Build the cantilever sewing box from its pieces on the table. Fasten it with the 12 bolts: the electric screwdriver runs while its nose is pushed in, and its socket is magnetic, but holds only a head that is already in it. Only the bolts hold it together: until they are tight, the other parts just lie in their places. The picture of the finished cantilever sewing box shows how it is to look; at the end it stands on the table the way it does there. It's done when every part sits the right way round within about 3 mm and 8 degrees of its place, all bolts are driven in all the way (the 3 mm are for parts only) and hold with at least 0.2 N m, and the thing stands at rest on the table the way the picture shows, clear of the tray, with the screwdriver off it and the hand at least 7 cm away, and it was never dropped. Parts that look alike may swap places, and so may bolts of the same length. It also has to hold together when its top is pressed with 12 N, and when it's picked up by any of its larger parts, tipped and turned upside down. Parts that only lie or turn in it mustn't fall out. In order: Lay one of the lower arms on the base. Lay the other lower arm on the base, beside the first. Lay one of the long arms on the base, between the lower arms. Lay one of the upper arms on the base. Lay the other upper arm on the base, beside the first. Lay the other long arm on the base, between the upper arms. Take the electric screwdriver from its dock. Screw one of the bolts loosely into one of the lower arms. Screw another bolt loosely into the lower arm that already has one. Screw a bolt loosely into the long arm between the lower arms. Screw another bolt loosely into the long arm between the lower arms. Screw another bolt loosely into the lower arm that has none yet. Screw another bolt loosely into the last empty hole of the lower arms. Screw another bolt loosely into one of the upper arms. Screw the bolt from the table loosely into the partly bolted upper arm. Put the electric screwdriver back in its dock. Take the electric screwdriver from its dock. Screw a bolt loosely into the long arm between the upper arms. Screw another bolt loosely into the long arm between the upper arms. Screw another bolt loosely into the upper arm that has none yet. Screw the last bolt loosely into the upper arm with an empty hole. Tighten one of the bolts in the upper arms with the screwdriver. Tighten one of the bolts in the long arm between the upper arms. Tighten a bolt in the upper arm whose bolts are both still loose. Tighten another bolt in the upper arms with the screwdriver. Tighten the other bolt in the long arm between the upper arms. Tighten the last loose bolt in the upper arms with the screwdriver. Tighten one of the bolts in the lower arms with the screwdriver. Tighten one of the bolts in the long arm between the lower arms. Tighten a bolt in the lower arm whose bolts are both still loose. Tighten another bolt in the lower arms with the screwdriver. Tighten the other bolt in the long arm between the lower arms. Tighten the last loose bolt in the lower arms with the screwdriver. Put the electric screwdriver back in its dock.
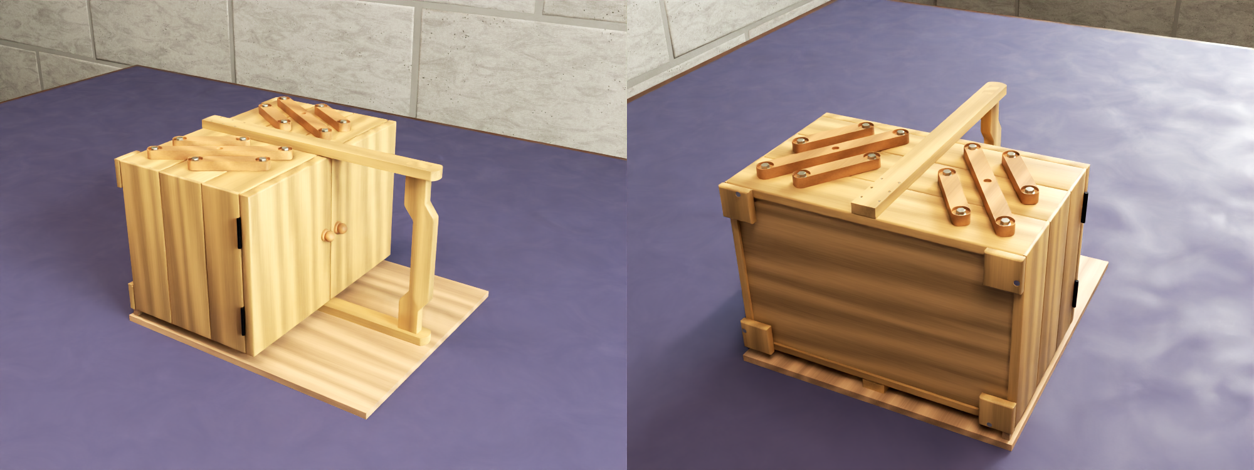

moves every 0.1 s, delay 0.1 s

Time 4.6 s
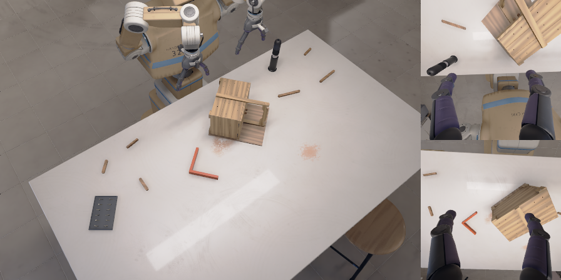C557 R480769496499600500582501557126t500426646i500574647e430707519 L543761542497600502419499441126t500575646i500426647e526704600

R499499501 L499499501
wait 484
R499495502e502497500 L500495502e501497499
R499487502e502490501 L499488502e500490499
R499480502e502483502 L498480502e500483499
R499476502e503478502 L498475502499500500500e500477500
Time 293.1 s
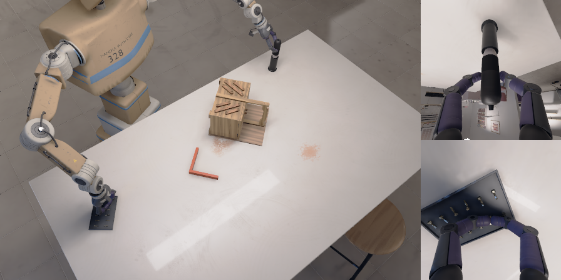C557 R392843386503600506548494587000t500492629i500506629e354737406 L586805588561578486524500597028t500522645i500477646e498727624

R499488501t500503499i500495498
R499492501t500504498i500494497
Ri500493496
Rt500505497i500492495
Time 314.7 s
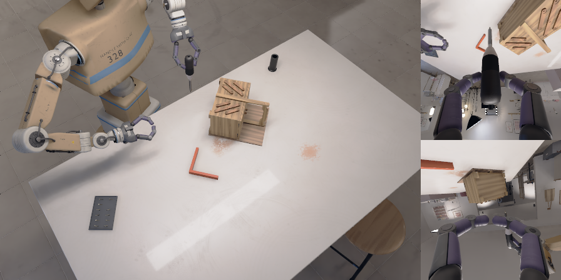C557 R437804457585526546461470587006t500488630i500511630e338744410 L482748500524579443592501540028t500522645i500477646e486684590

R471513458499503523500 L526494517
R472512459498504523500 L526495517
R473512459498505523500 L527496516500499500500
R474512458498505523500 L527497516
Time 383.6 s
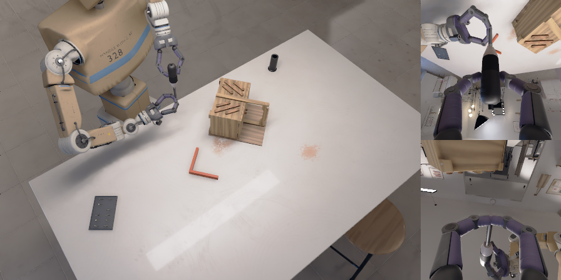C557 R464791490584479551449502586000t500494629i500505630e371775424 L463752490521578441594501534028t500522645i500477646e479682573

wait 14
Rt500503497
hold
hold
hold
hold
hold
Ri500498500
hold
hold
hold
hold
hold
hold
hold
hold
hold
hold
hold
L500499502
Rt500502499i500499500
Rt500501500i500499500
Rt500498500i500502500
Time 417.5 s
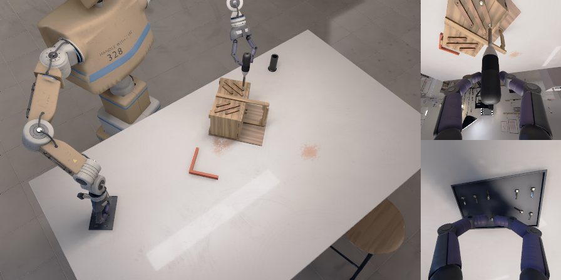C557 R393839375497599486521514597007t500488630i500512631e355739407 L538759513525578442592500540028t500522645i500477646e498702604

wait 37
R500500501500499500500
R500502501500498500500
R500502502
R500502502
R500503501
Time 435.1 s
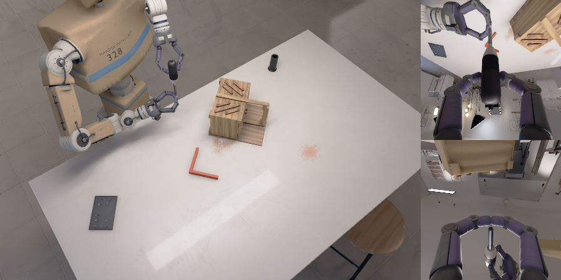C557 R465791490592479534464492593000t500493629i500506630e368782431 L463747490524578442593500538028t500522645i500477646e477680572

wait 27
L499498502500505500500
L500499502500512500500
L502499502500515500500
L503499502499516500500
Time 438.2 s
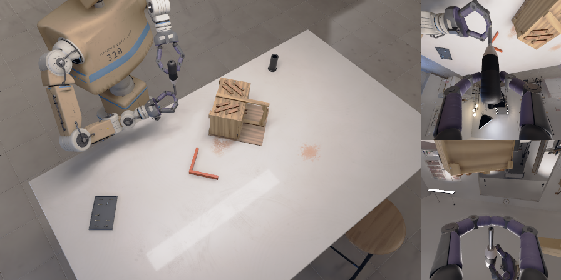C557 R465791490592479534464492593000t500493629i500506630e368782431 L463748490517578440596500526028t500522645i500477646e480681575

L501499501499511500500
Ri500494497
L498498501500501500500
hold
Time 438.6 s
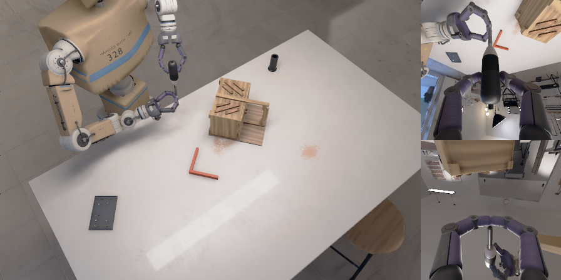C557 R465791490592479534464492593000t500493629i500506630e368782431 L463748490509578438599500514028t500522645i500477646e485685579

hold
L500498502
hold
hold
hold
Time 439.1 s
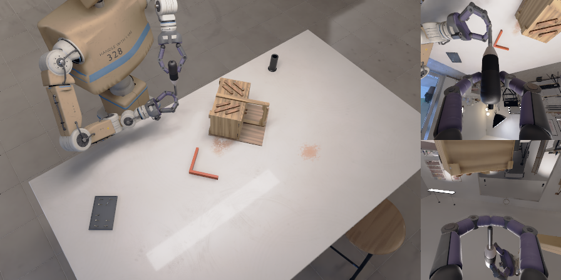C557 R465791490592479534464492593000t500493629i500506630e368782431 L463748490509578438599500514028t500522645i500477646e485685579

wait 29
L499499502
L500501503
L500502503
L500502502
L499502501
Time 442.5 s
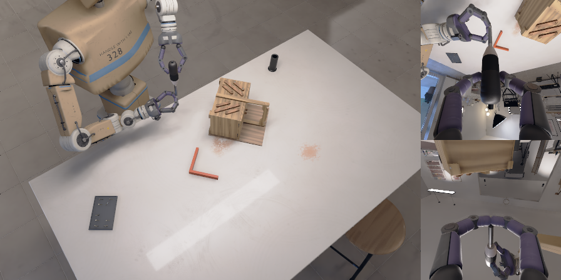C557 R465791490592479534464492593000t500493629i500506630e368782431 L464749491509578438599500514028t500522645i500477646e486686579

L499501501
L499501502
Li500540478
L499499502
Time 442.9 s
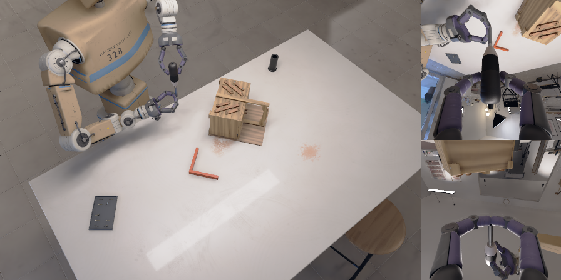C557 R465791490592479534464492593000t500493629i500506630e368782431 L464751491509578438599500514028t500522645i500477646e486687578

L499499501
Le499498500
L498499501
hold
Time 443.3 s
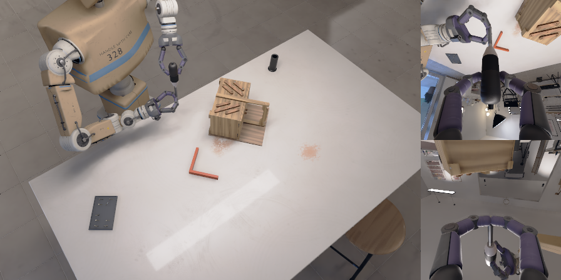C557 R465791490592479534464492593000t500493629i500506630e368782431 L464751491509578438599500514028t500522645i500477646e486686578

L498499501
hold
L499499501
hold
L500499502
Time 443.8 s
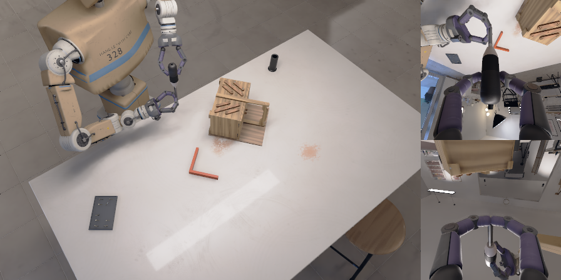C557 R465791490592479534464492593000t500493629i500506630e368782431 L463752490509578438599500514028t500522645i500477646e486686578

hold
L499499502
hold
L499498501
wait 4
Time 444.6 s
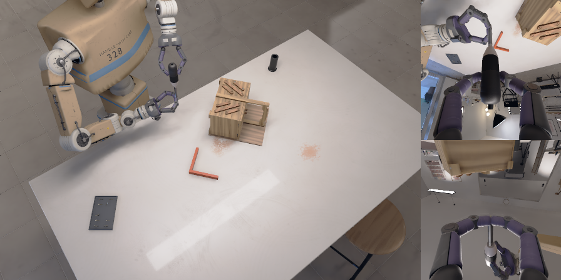C557 R465791490592479534464492593000t500493629i500506630e368782431 L463752491509578438599500514028t500522645i500477646e486686578

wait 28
L499499502
R499499501t500503498i500497499
Rt500499500i500501500
Rt500497500i500502500
Rt500495500i500505500
Rt500494500i500507500
Rt500495501i500506501
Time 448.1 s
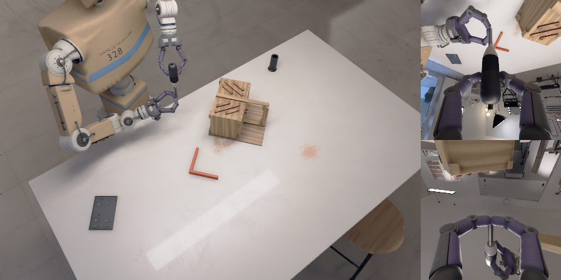C557 R465791490592479534464492593002t500490629i500509630e368782431 L463752491509578438599500514028t500522645i500477646e486686578

hold
hold
hold
hold
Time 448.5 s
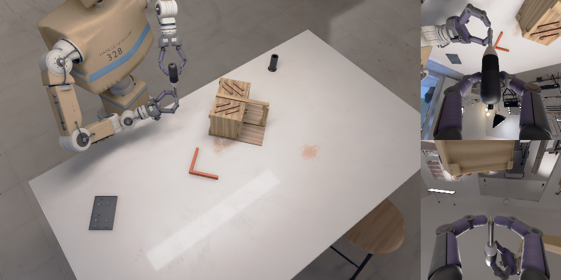C557 R465791490592479534464492593011t500486630i500513630e368782431 L463752491509578438599500514028t500522645i500477646e486686578

R496500500 L501497502
R491501497t500502500i500499500 L502497503
R483504489503499504500i500498499 L504496505
R475507479507499509500t500504498i500495497 L506496506
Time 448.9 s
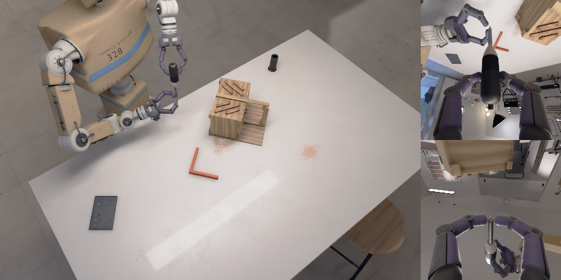C557 R463792489592479534464492593010t500486630i500513630e367781430 L464752491509578438599500514028t500522645i500477646e486686579

R472509469513498517500t500505497i500492496 L509495508500499500500
R475511462520498525500 L512494511
R477511456524500529500t500498502i500502502 L516493514
R478511455524503529500e470454476 L519493516500499500500
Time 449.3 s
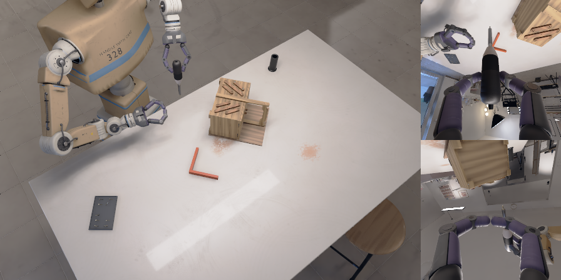C557 R451798474594499533469459586000t500491627i500506627e349767418 L469750494509578438599500514028t500522645i500477646e489687586

R477511454524505530500i500505503 L522492517
R476511454524507530500 L523491517500499500500
R477511456523510529500 L522492516
R477512456523512529500 L523493515500499500500
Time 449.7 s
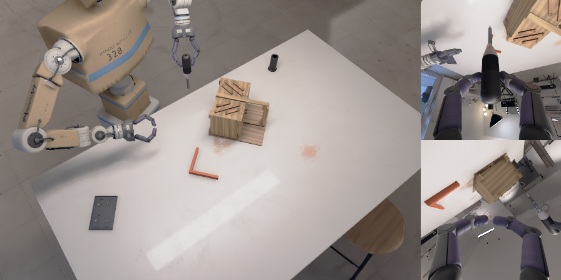C557 R439805453591529530503424564007t500488630i500511630e336747412 L479747501510578438599500516028t500522645i500477646e492689596

R478512458522514528500 L523495516
R478512457521517529500 L523496516500499500500
R478512458520519528500 L522498517500499500500
R478511458519521527500 L522498517500498500500
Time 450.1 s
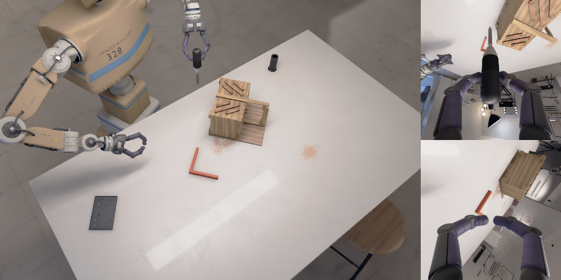C557 R428811435579556524549418530007t500488630i500512630e328736413 L489746507510578438599501517028t500522645i500477646e494693604

R479511457517523526500 L523499517
R480511456515525525500 L523502517e500507517
R480511456514527525500 L522503517499499500500
R479512456512528524500 L521503518
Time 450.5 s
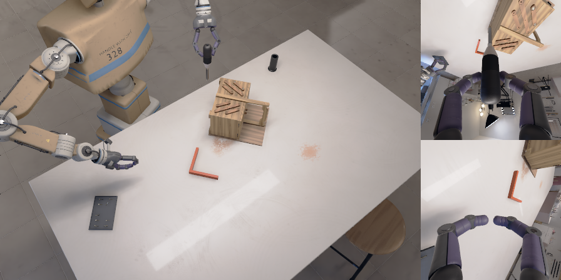C557 R417817416561578516579441486007t500488630i500512630e328734412 L500747514511578439598501518028t500522645i500477646e494696612

R479512457510529523500 L521505517500499499500
R479513456508531523500 L521506517
R479514456505533522500e532504491 L521506516500498500500
R480515458503533521500 L520506515
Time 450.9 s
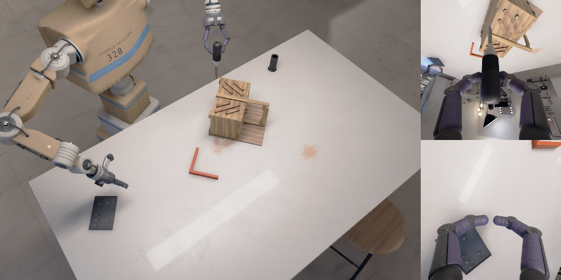C557 R406823396537593507577474441007t500488630i500512630e337735409 L510750521512578438598501520028t500522645i500477646e495700618

R481515458501533520500 L517506513
R481514458498533519500 L514507511
R484517465497528515500 L509507508
R490523477497519510500 L504508505500499500500
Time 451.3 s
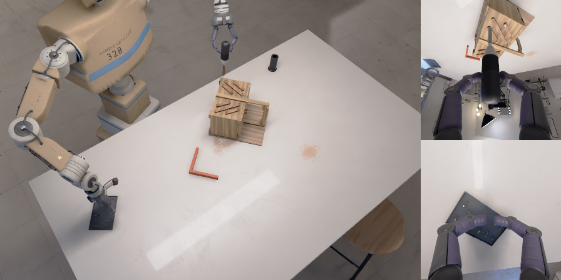C557 R397830378511599497544492410007t500488630i500512630e352739407 L517754525512578438598501521028t500522645i500477646e495703621

R495524488497510506500 L501507503
R499519496 L500504502
R501511501 L499502501
L499502501
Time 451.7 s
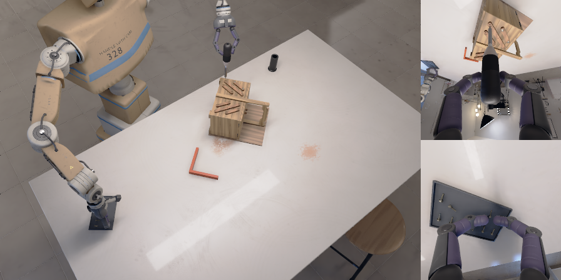C557 R395838373503600494531494405007t500488630i500512630e359743408 L518757526512578439598501521028t500522645i500477646e495705622

L499501501
L499500502
L499500502
L499500501
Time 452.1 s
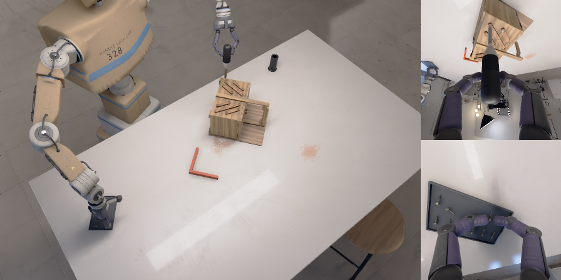C557 R395840373503600493532493405007t500488630i500512630e359744408 L518759526512578439598501521028t500522645i500477646e496706622

hold
hold
L498498501
hold
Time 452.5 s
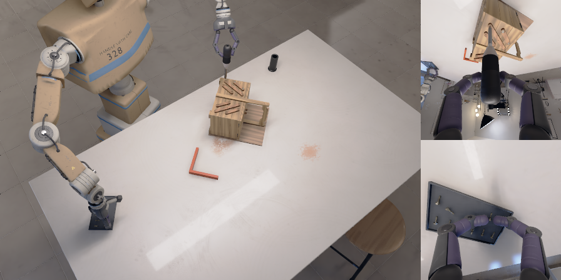C557 R395840373503600493532493405007t500488630i500512630e359744408 L518759525513578439598501521028t500522645i500477646e496706622

hold
hold
hold
hold
hold
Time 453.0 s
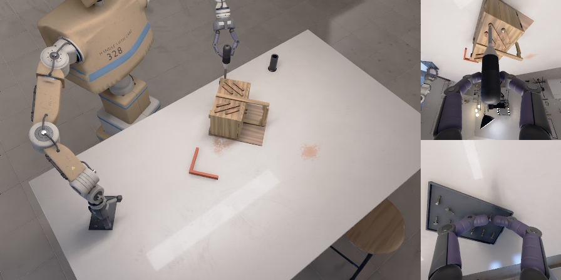C557 R395840373503600493532493405007t500488630i500512630e359744408 L518759525513578439598501521028t500522645i500477646e496706621

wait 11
Li500540479
hold
hold
hold
hold
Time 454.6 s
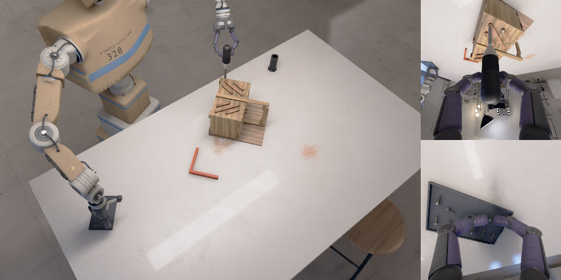C557 R395840373503600493532493405007t500488630i500512630e359744408 L518759525513578439598501521028t500522645i500477646e496706622

hold
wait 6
L500499501
L501501500
L500501500
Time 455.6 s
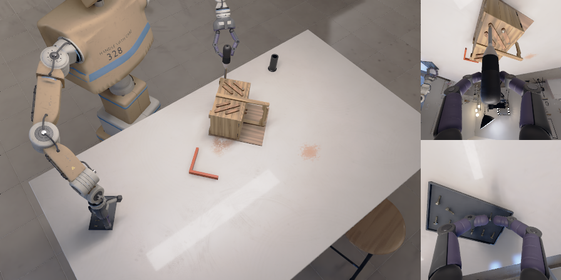C557 R395840373503600493532493405007t500488630i500512630e359744408 L518759525513578439598501521028t500522645i500477646e496706621

L500500501
R499498501 L499500502
L499501502
L499501501
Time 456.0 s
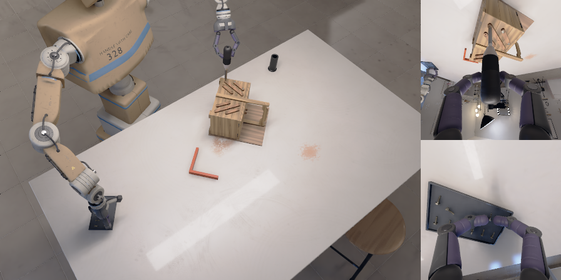C557 R395840373503600493532493406007t500488630i500512630e359744408 L518760525512578439598501521028t500522645i500477646e496706621

L499501502
L499498502
hold
hold
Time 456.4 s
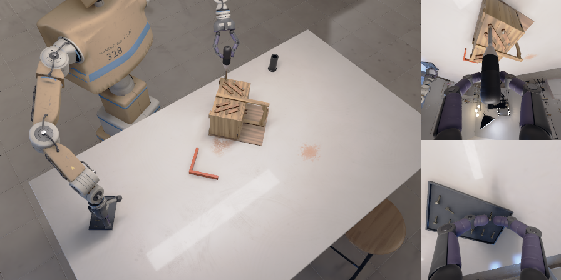C557 R395840373503600493532493405007t500488630i500512630e359744408 L518761525513578439598501521028t500522645i500477646e496707621

hold
hold
hold
hold
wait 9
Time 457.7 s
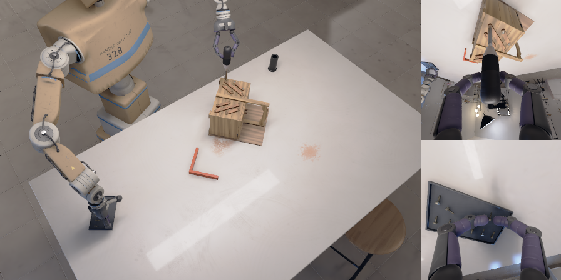C557 R395840373503600493532493405007t500488630i500512630e359744408 L518761525513578439598501521028t500522645i500477646e496707621

hold
hold
hold
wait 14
L499498501
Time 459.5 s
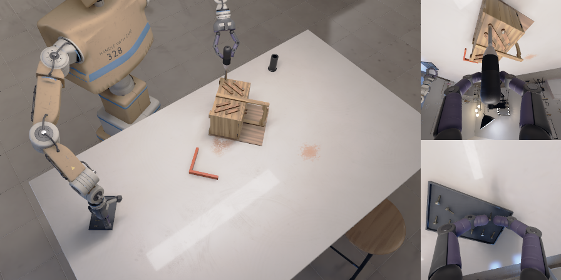C557 R395840373503600493532493405007t500488630i500512630e359744408 L518761525513578439598501521028t500522645i500477646e496707621

L499496501
hold
L499496501
hold
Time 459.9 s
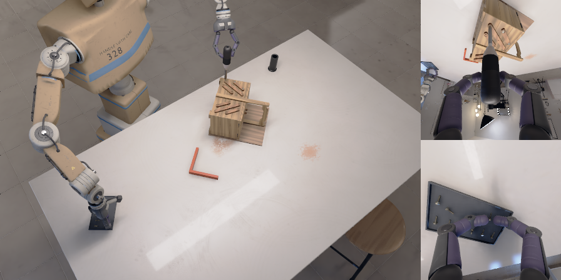C557 R395840373503600493532493406007t500488630i500512630e359744408 L518760525513578439598501521028t500522645i500477646e496706621

L499498501
L500500502
L500501502
L499501502
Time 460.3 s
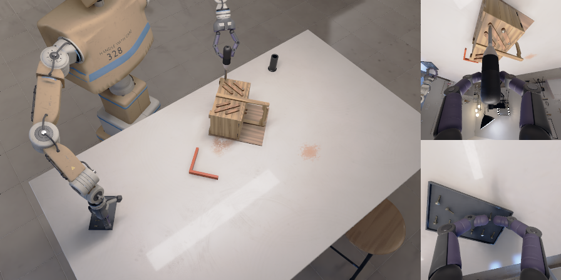C557 R395840373503600493532493406007t500488630i500512630e359744408 L518760525512578439598501521028t500522645i500477646e496706621

hold
L499498501
hold
hold
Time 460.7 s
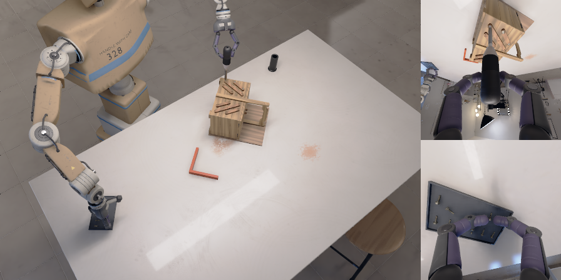C557 R395840373503600493532493405007t500488630i500512630e359744408 L518761525513578439598501521028t500522645i500477646e496707621

L499498502
hold
hold
hold
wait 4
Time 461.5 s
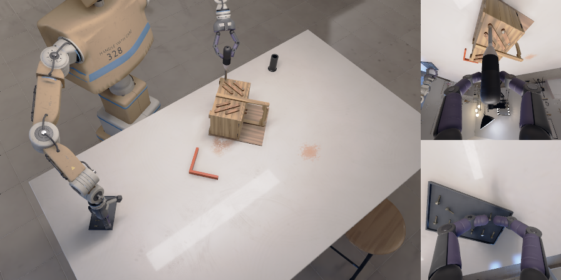C557 R395840373503600493532493405007t500488630i500512630e359744408 L518761525513578439598501521028t500522645i500477646e496707621

hold
hold
hold
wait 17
L499496501
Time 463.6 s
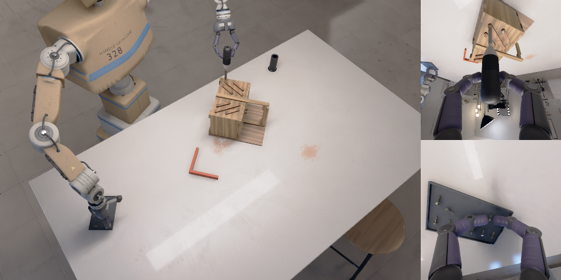C557 R395840373503600493532493405007t500488630i500512630e359744408 L518761525513578439598501521028t500522645i500477646e496707621

hold
hold
hold
L500498501
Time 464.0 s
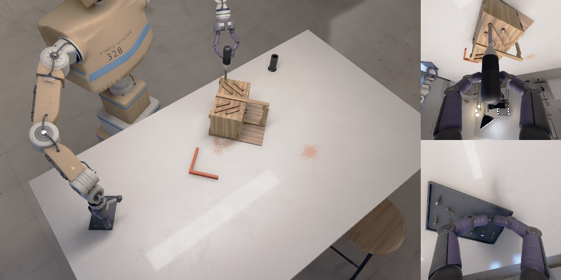C557 R395840373503600493532493405007t500488630i500512630e359744408 L518760525513578439598501521028t500522645i500477646e496706621

L500499501
L499500501
L499501502
hold
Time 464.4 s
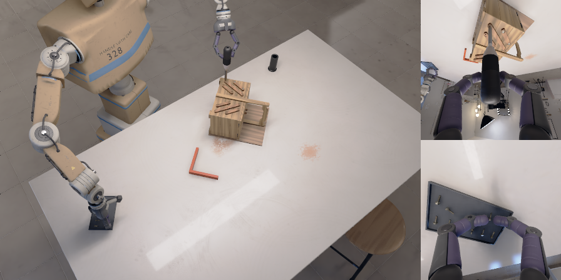C557 R395840373503600493532493405007t500488630i500512630e359744408 L518761525512578439598501521028t500522645i500477646e496707621

L499499502
hold
hold
L499499502
L499499503
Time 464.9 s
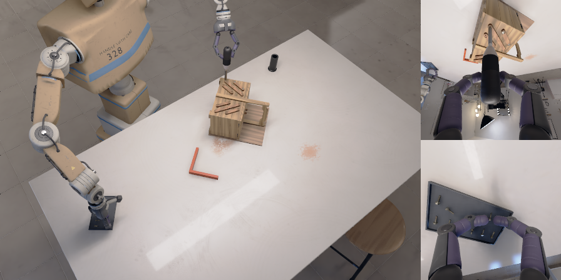C557 R395840373503600493532493405007t500488630i500512630e359744408 L518761525512578439598501521028t500522645i500477646e496707621

L498498503
L498498503
L499500502
L499501501
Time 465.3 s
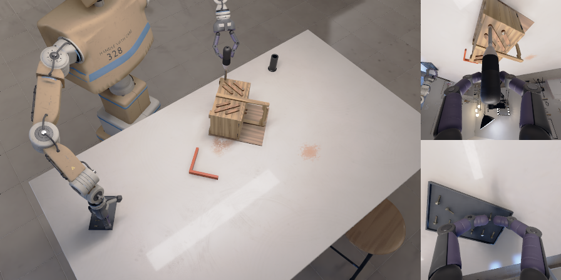C557 R395840373503600493532493405007t500488630i500512630e359744408 L518762526513578439598501521028t500522645i500477646e496707622

L499500501
L499500502
L499500502
hold
